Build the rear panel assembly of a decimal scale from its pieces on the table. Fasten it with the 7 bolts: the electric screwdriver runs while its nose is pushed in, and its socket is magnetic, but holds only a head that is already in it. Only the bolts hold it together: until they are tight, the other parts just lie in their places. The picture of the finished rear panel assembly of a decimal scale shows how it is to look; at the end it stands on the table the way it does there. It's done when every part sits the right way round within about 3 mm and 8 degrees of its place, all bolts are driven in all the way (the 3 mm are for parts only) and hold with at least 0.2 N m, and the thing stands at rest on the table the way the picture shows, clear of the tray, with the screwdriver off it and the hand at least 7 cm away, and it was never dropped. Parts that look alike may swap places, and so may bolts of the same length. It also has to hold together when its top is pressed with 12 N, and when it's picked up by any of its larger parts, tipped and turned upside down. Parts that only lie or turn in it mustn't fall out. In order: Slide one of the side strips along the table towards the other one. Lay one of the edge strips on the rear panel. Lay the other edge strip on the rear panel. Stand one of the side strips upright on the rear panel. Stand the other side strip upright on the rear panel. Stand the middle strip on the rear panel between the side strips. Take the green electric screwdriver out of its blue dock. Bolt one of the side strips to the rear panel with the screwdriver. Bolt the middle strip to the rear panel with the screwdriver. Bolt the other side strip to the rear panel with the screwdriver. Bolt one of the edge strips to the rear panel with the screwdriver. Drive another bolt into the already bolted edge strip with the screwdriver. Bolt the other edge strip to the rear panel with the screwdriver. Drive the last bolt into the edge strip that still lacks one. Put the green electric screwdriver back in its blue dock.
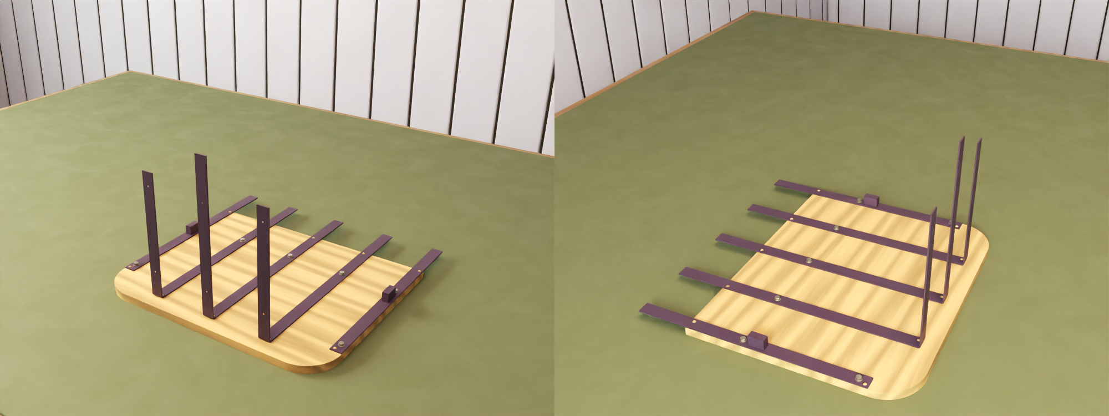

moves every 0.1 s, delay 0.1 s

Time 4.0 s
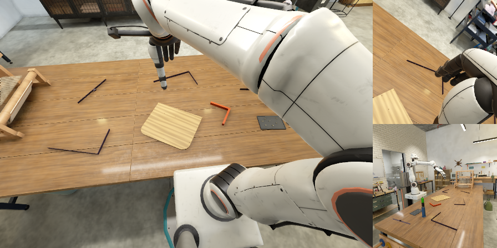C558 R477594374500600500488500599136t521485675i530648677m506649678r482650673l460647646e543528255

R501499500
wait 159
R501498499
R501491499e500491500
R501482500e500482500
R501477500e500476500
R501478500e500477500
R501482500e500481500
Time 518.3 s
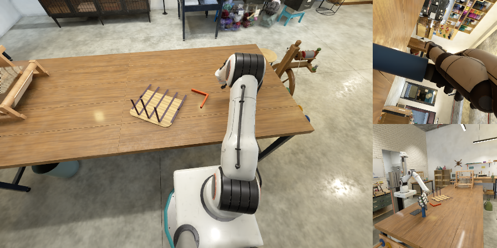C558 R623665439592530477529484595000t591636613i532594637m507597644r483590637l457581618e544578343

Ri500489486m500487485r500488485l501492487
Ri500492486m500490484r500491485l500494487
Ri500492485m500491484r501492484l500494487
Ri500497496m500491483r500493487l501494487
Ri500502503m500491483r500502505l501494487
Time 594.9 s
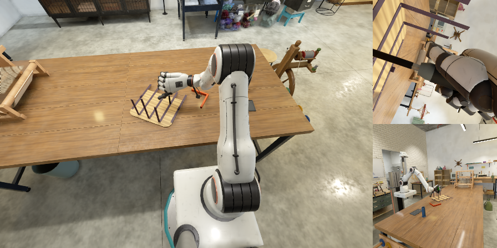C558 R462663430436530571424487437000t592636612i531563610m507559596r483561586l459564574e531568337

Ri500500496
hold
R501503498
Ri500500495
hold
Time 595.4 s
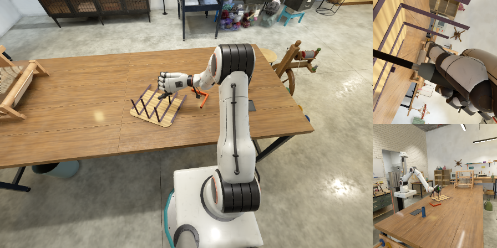C558 R462663430436530571424487437000t592636612i531563610m507559595r483561586l459564574e531568337

hold
R500503498502501501500
hold
hold
R501502499
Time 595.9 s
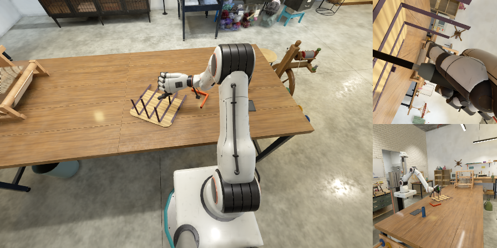C558 R462663430437530571423487437000t592636612i531563610m507559595r483561586l459564574e531567337

hold
hold
hold
R501503499
hold
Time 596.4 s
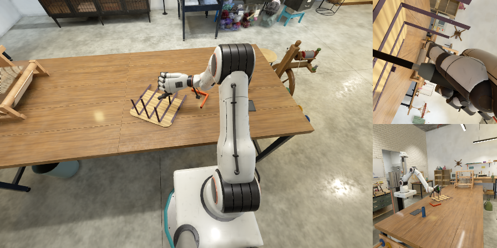C558 R462663430437530571423487437000t592636612i531563610m507559595r483561586l459564574e531568337

hold
hold
hold
R501502499502501501500
hold
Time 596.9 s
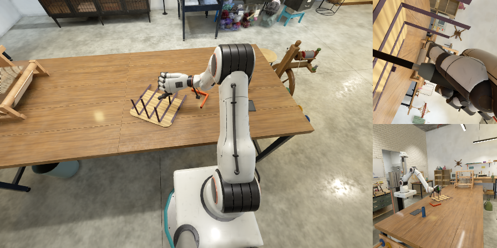C558 R462663430437530572423486438000t591636612i531563610m507559595r483561586l459564574e531568337

hold
R500502498
hold
hold
R501503499
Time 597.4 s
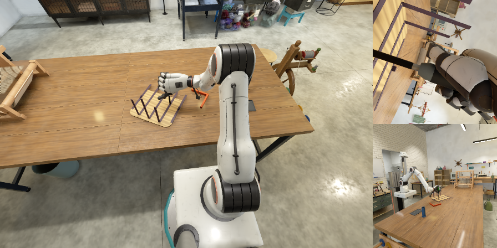C558 R462663430437529572423487438000t592636612i531563610m507559595r483561586l459564574e531567337

hold
hold
hold
hold
R500502499502501501500
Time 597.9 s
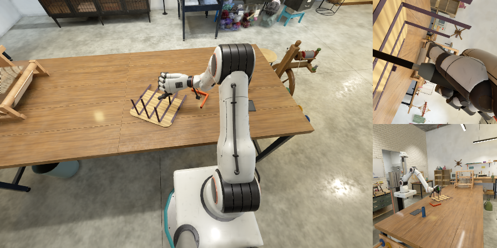C558 R462664430437529572423486438000t592636612i531563610m507559595r483561586l459564574e531568337

Rm500501496
R501499499500500500500
hold
hold
R501500498
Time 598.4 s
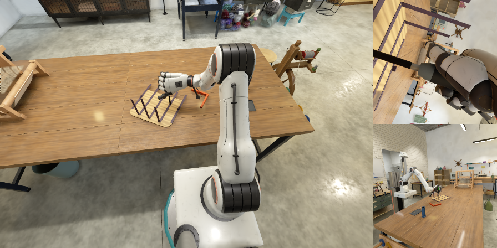C558 R462663430437530572422486438000t592636612i531563609m507559595r483561585l459564574e531567336

hold
hold
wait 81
R501501499500500500500
R503500501498500502500
R507500503496500504500
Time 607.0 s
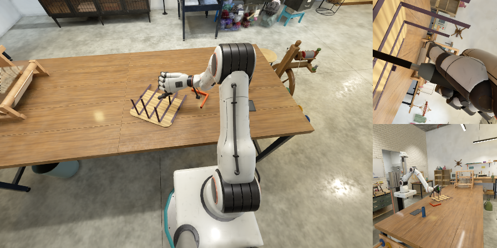C558 R462663430437530572422485439000t592636612i531562610m507559595r483561585l459564574e531568337

R511501508493500506500
R513503512489500509500r499501498
R514505514487500510500
R513506514487500510500
R511506511489500508500
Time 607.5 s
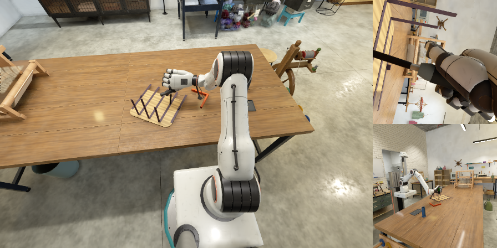C558 R468666436432533566427461444000t592636612i531562610m507558595r483561585l459564574e536579344

R509505509490500507500
R505500505494500504500r500501498
R502492500498500501500
R502484498
R505479499
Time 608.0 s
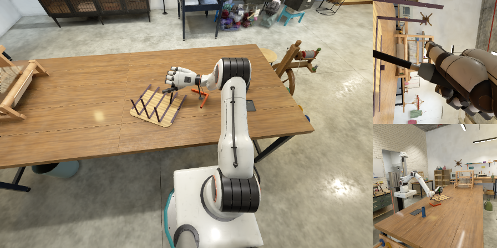C558 R471664439430533563430451447000t592636612i531562609m507558594r483560585l459564574e537582345

R517476498500501498500
R531473495502502496500
R542475492503502495500
R546480492503502495500
R548484492503503495500
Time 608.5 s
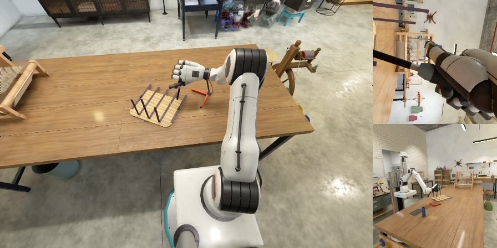C558 R488653436434535567425458448000t592636612i531562609m507558594r483560585l459564574e545570338

R549486492503503495500
R550488493503503495500
R550490494503503495500
R549492493503503494500
R547494493503503494500
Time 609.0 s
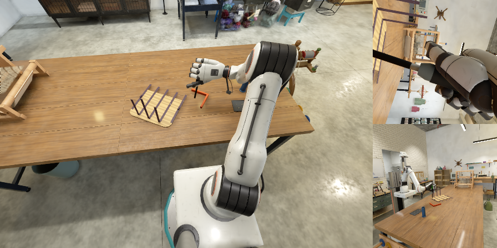C558 R515647433442535573419469451000t592636612i531562609m507558594r483560585l459564574e555563330

R548495494503503494500
R550496494503503494500
R550497493503503494500
R550499492503503494500
R550501492503503494500
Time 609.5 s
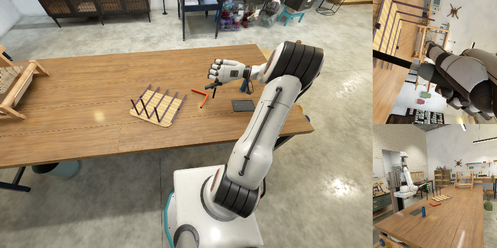C558 R542646429450535579414481454000t592636612i531562609m507558594r483560585l459564574e565561324

R550503492503504495500
R550504493503504495500
R550506493503504494500
R550508493504503493500
R550510493504503494500
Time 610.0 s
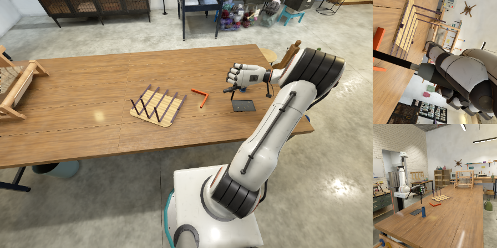C558 R570649425458534584410493458000t592636612i531562609m507558594r483560585l459564574e575565320

R548513494503504495500
R544516494502504495500
R531520495502503496500
R517522497501502497500
R507520498
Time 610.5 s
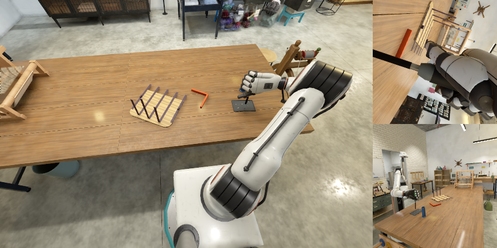C558 R589659423463532587408500461000t592636612i531562609m507558594r483560585l459564574e585573320

R502513498
R499506498
hold
R499498499
hold
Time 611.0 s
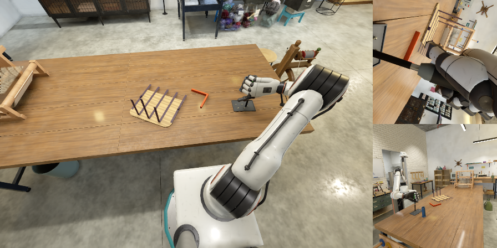C558 R590663423464532588407501462000t592636612i531562609m507558594r483560585l459564574e586575321

hold
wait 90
R498499497
R496500496
R496500496
R496499496
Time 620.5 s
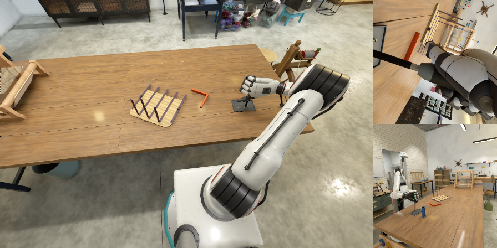C558 R589663422465532588407501462000t592636612i531562609m507558594r483560585l459564574e586574320

R496500496
R496500496
R497501497
R499501498
R499502499
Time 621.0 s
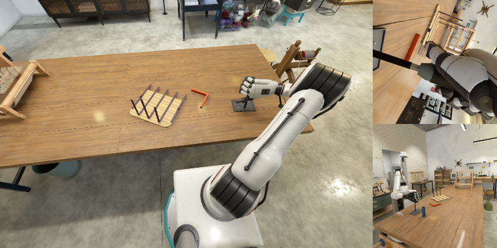C558 R588664421465532588407501462000t592636612i531562609m507558594r483560585l459564574e585573320

R500502499
R501501499
R503501500500501500500
R507501500500502500500
R512501499500502500500
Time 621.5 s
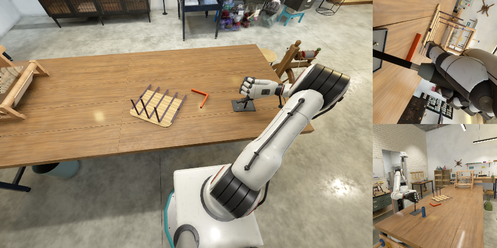C558 R590665422466533588407501464000t592636612i531562609m507558594r483560585l459564574e586574320

R517500499501503500500
R520500500501504500500
R521500501501504500500
R521500501501503500500
R518500500501503500500
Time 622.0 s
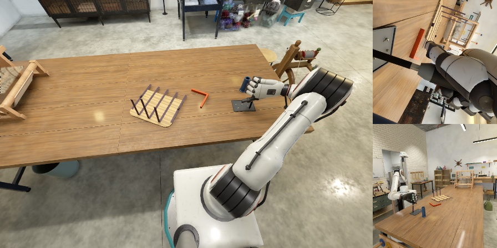C558 R601665422471533590405501469000t592636612i531562609m507558594r483560585l459564574e590577319

R514500500
R509500499
R506500499
R502497499
R499495498501500499500
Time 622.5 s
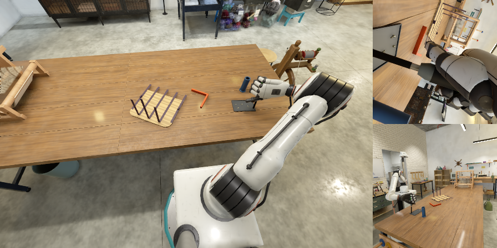C558 R605665422473533590404501471000t592636612i531562609m507558594r483560585l459564574e592579319

R494496498501497497500
R488499498500494494500
R481502498498491490500
R476504498497488487500
R475505497496487487500
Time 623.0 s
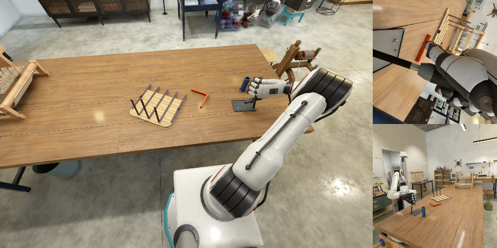C558 R598666421466538586410513459000t592636612i531562609m507558594r483560585l459564574e587575320

R476508496494487486500
R477509496494487486500
R477510496493487486500
R479512495492488486500
R480513495492488486500
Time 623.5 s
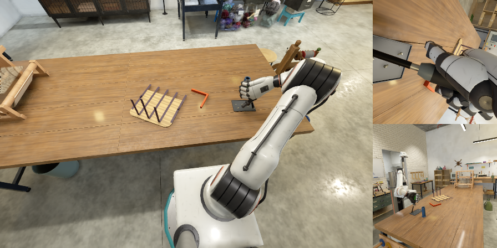C558 R585673419459556572428529437000t592636612i531562609m507558594r483560585l459564574e578571324

R482515495492488486500
R483516495491489486500
R484516495490490486500
R484517494490490486500
R485518494490490486500
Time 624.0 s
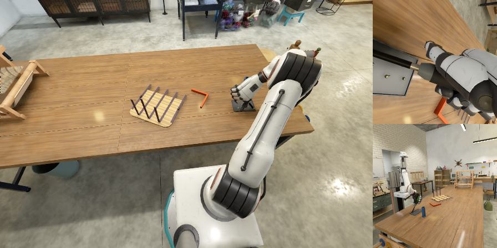C558 R577684416463576553451533419000t592636612i531562609m507558594r483560585l459564574e569571330

R487519493489491486500
R489518493488492486500
R490518493488492486500r500501498
R491520493488492485500
R493521493488493485500
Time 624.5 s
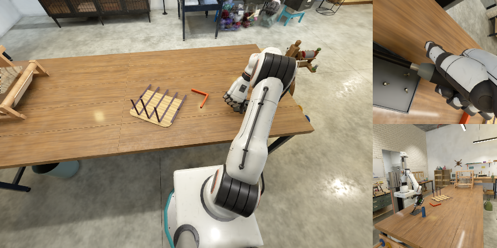C558 R572696411477592531473524407000t592636612i531562609m507558594r483560584l459564574e560577338

R495518494489495487500
R496514495492497490500
R498508497495498494500
R499503498
R500499499
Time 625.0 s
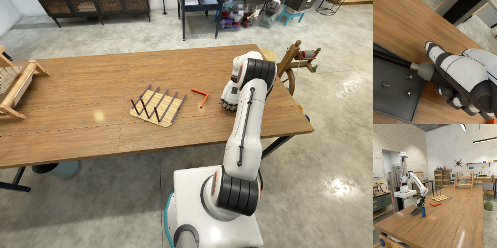C558 R571703409490598517482515403000t592636612i531562609m507558594r483560584l459564574e555584343

hold
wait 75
R502499499
R504500498
R505499498
R504499499m500501496
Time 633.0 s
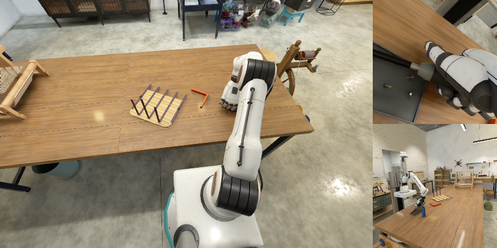C558 R573703408490598517482515403000t592636612i531562609m507558594r483560584l459564574e556584343

R503499499
R502499499
R502499499i500500495
R502500499r500501498
hold
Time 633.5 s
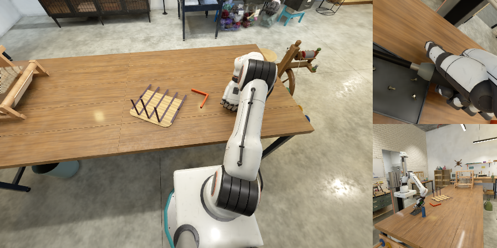C558 R574703408490598517482515403000t592636612i531562609m507558593r483560584l459564574e556585343

hold
R499498499
R498497498r500501498
R496496498
R495495499
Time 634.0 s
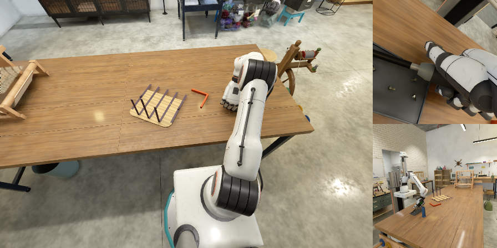C558 R574703408490598517482515403000t592636612i531561609m507558593r483560584l459564574e556584343

R494495499
R495497499
hold
hold
R500498499
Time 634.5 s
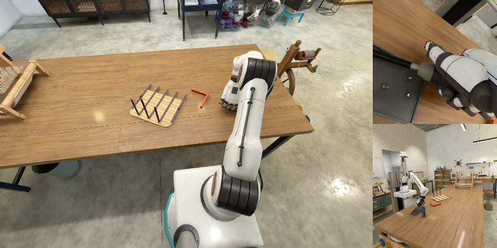C558 R572702408490598517482515403000t592636612i531561608m507558593r483560583l459564574e555583343

hold
hold
hold
hold
hold
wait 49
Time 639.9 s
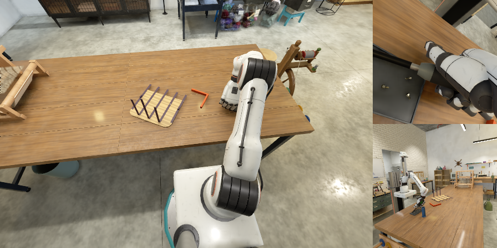C558 R571702408490598517482515403000t592636612i531561608m507558593r483560583l459564574e555583343

hold
hold
hold
hold
hold
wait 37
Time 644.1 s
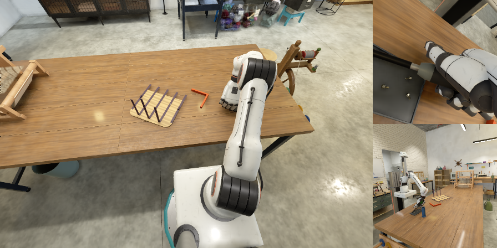C558 R571702408490598517482515403000t592636612i531561608m507558593r483560583l459564574e555583343

hold
hold
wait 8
R500496499
R499490499
R495484499500500500500
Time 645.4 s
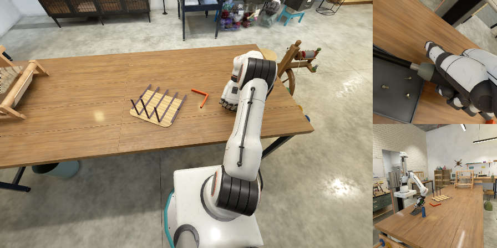C558 R571701408490598517482515403000t592636612i531561608m507558593r483560583l459564574e555582342

R486480501500501502500
R475478504501502505500
R464480506501502508500
R457481507501503509500
R455482508502503510500
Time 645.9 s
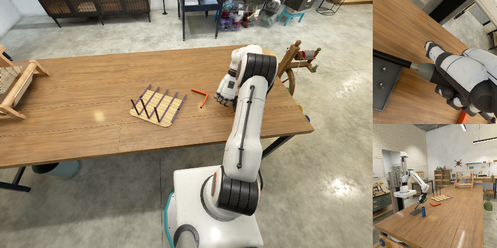C558 R556691411480596520477515404000t592636612i531561608m507558593r483560583l459564574e551577341

R456481508502503511500
R455480508502503512500
R454480507502503512500
R455481506502503512500
R455482507503503512500
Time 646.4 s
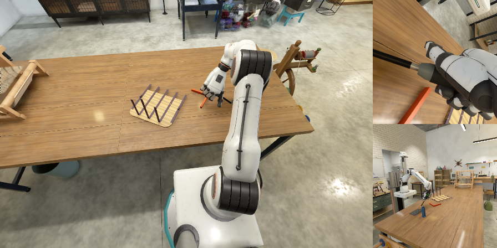C558 R530681416463589525468513406000t592636612i531561608m507558593r483560583l459564574e546574340

R455482508503503512500
R455482507502504512500r500501498
R456483506502504513500
R455483506503503513500
R455483507503503513500m500501496
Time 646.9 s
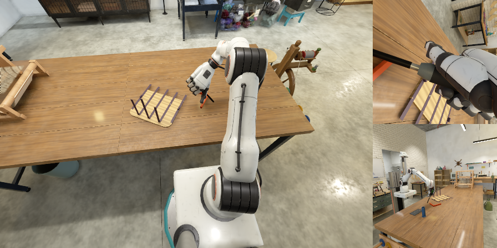C558 R505671421446578532459509409000t592636612i531561608m507558593r483560583l459564574e541571339

R453482507503504513500
R454483506503504514500
R454483505503504514500
R453484505503504514500
R453484505503504514500
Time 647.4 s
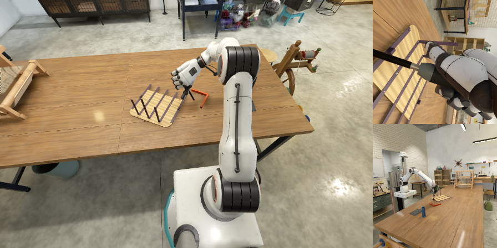C558 R478662426432561540451503413000t592636612i531561608m507557592r483560583l459564574e535571339

R453484505503504514500
R453485505503504514500
R453487504503504515500
R455489504503505515500
R456491504503505515500
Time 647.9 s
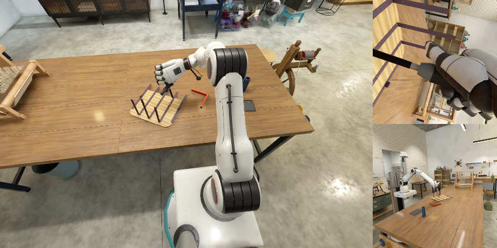C558 R451654430422539548445493417000t592636612i531561608m507557592r483560583l459564574e527573340

R465497503503504512500
R481510500502502507500i501501495
R494516499
R501514499
R502508499
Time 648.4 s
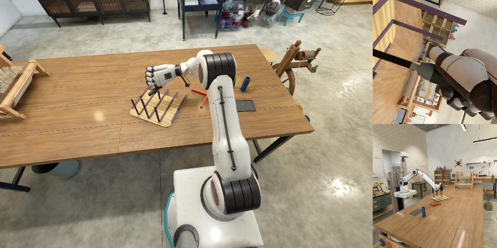C558 R441658431419528552443489418000t592636612i531561608m507557592r483559583l459564574e523579343

Ri500501495
Rr500501498
hold
hold
hold
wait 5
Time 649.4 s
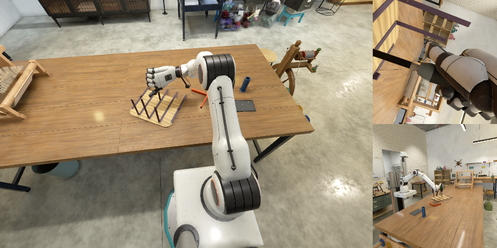C558 R441659431419528552443489418000t592636612i531561608m507557592r483559583l459564574e523579343

hold
hold
hold
hold
hold
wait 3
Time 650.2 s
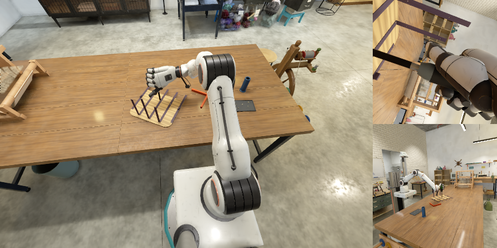C558 R441659431419528552443489418000t592636612i531561608m507557592r483559583l459564574e523579343

hold
hold
hold
hold
hold
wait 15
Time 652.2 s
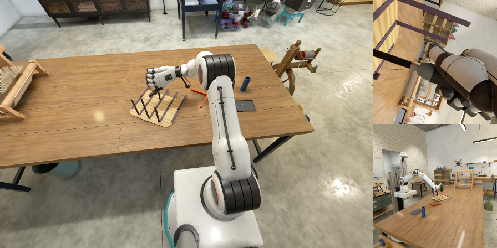C558 R441659431419528552443489418000t592636612i531561608m507557592r483559583l459564574e523579343

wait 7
Ri500501495
hold
hold
hold
hold
hold
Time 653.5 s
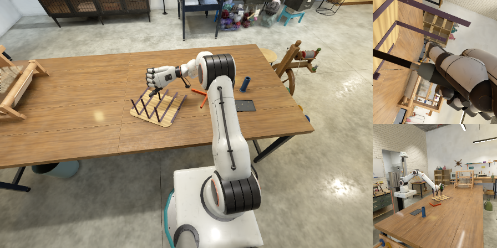C558 R441659431419528552443489418000t592636612i531560608m507557592r483559583l459564574e523579343

hold
hold
hold
hold
hold
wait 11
